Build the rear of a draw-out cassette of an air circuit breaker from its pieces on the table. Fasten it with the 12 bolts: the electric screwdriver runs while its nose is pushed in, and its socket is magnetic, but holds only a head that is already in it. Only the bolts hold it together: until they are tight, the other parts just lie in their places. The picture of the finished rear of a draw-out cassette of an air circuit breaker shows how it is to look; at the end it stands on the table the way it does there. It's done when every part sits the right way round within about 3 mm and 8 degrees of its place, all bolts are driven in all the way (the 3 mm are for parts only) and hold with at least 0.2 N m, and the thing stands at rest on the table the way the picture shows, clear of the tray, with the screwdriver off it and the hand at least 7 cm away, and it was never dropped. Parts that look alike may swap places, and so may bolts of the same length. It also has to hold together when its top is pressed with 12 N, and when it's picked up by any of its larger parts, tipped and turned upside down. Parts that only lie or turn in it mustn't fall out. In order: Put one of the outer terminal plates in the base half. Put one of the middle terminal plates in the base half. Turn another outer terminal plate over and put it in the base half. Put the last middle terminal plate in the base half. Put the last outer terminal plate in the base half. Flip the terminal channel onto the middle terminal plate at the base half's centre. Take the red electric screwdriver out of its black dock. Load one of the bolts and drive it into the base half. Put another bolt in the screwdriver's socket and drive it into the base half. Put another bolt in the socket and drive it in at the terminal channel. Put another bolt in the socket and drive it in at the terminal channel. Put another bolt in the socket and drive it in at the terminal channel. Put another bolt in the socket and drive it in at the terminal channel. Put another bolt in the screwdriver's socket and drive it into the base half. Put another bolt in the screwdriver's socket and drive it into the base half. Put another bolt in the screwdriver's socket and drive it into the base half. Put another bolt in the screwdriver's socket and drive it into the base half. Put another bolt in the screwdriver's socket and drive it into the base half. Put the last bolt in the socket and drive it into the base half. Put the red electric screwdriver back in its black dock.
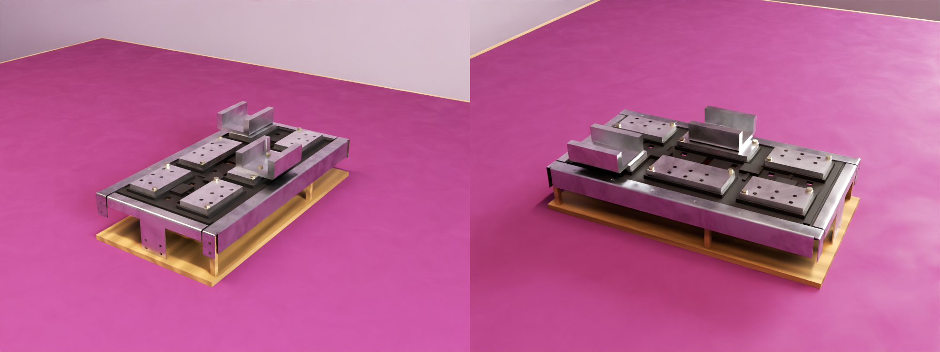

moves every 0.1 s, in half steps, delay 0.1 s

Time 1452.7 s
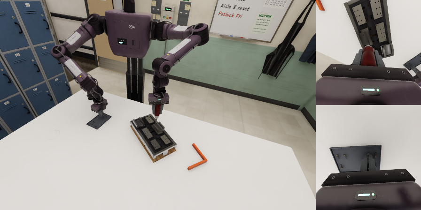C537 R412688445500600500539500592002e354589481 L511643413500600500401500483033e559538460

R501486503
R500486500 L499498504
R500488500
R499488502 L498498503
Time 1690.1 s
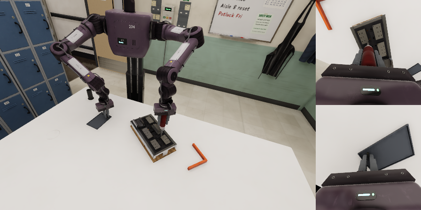C537 R421688446499600500422499438008e361581469 L520644394500600499401500483033e551541454

R499504502500500500492 L498498506
hold
L498498503
L498500503
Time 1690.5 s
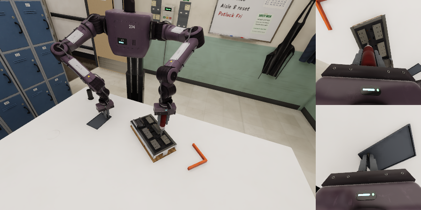C537 R422688446499600500422500438004e362582469 L519644394501600498401500483033e552541454

L499504504
L500506507
L500510507
hold
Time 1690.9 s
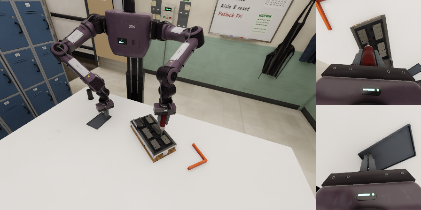C537 R421688446499600500422500438002e362582469 L520645394501600498401500483033e552541454

L501508506
hold
hold
hold
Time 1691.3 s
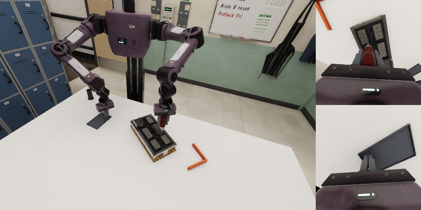C537 R421688446499600500422500438002e362582469 L520645394500600498401500483033e551542454

hold
hold
hold
hold
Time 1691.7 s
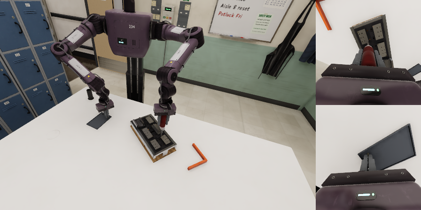C537 R421688446499600500422499438002e362582469 L520645394500600498401500483033e551542454

hold
hold
L500508507
hold
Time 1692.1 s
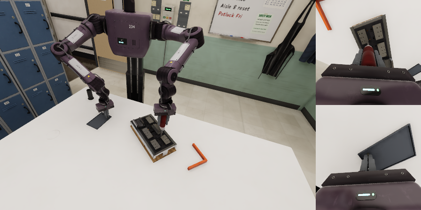C537 R421688446499600500422499438002e362582469 L520645394500600498401500483033e551542454

R499500502
hold
hold
hold
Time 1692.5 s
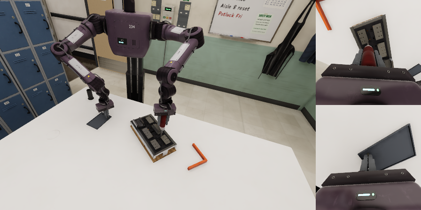C537 R421688446499600500422499438002e362582469 L520645394501600498401500483033e552542454

hold
hold
hold
hold
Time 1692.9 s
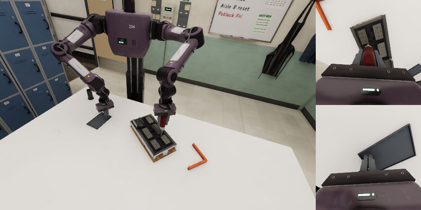C537 R421688446499600500422499438002e362582469 L520645394501600498401500483033e552542454

L501508506
hold
hold
hold
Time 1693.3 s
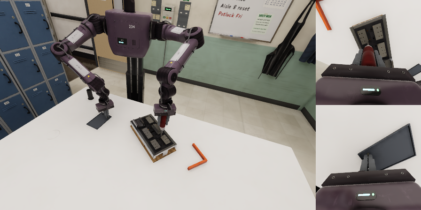C537 R421688446499600500422499438002e362582469 L520646394500600498401500483033e551542454

hold
L500508507
hold
hold
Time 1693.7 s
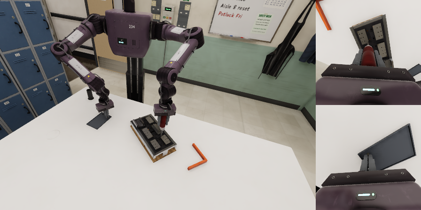C537 R421688446499600500422499438002e362582469 L520646394500600498401500483033e551542454

L501508506
hold
hold
hold
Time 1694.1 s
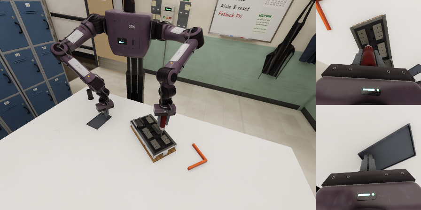C537 R421688446499600500422499438002e362582469 L520646394500600498401500483033e551542454

hold
hold
hold
hold
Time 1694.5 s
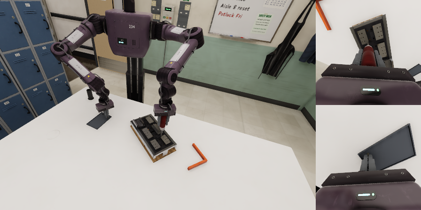C537 R421688446499600500422499438002e362582469 L520646394500600498401500483033e551542454

L500508507
hold
hold
hold
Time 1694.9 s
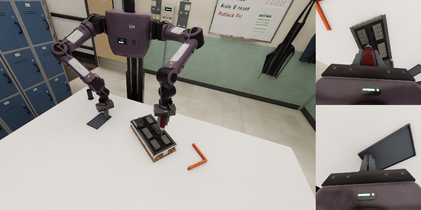C537 R421688446499600500422499438002e362582469 L520646394500600498401500483033e551542454

hold
hold
hold
hold
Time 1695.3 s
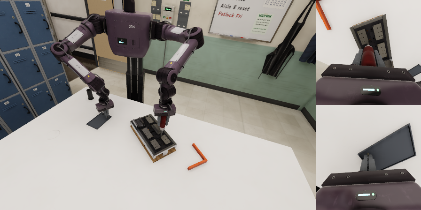C537 R421688446499600500422500438002e362582469 L520646394501600498402500482033e551542454

hold
hold
hold
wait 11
R499494502 L499504504
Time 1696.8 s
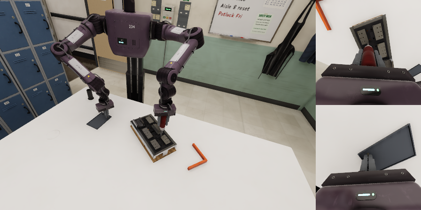C537 R421688446499600500422499438002e362582469 L520646394500600498401500483033e551542454

R499480502 L499498504
R502466497496500495500 L499490502
R512456489490496486500 L499484502502502501500
R524456483483492476500 L495474504
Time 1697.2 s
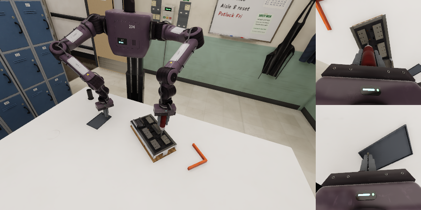C537 R421684445501600499422500438002e359580470 L520646394500600499401500483033e551542454

R538466473473490462500 L485460507500508500500
R548476465463488451500 L471460514500518500500
R551476460457488446500 L450470519500530500500
R553474458455488445500 L433478524499542497500
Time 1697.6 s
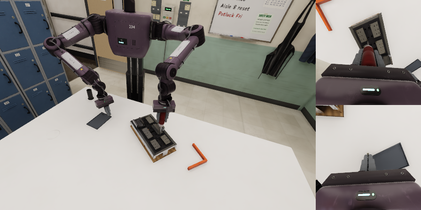C537 R430677439527594481428507431002e348577478 L517639395500600500400500491033e551539454

R551472457454488447500 L424484530500550500500
R549472456453490448500 L420486532500552500500
R550470459450492449500 L419486534500552500500
R548470465451494452500 L419486534500552500500
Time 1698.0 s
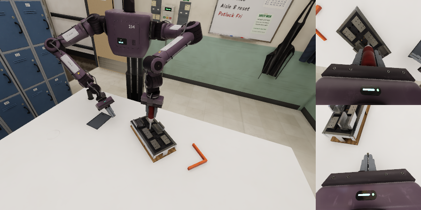C537 R440672430559570460436510423002e343582489 L503636400500600500402500522033e546535452

R544472467453496456500 L417484536502554501500
R543476469463496462500 L417484536502554501500
R540482474475498476500 L417484533499552502500e445482484
R536490479485500487500 L420486532499552502500
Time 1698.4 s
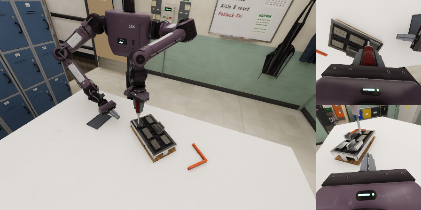C537 R451665421580525445443502418002e351595490 L482633408500600500423500564033e537532448

R526496486 L426488530500548500500
R515498493 L433488527500542500500
L446490522500534500500
L462492517499526502500
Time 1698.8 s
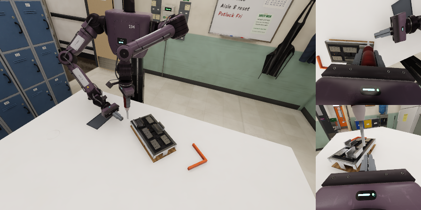C537 R457664417581516444443500418002e357599489 L466631414500600500448500586033e525529446

L475492512499516502500
L487494508500510500500
hold
hold
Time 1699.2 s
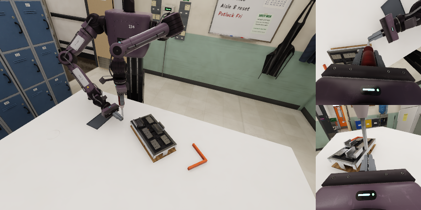C537 R457664417581517444443500418002e357599489 L458630417499600499464501593033e520528445

hold
hold
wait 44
L498500503
L494506501
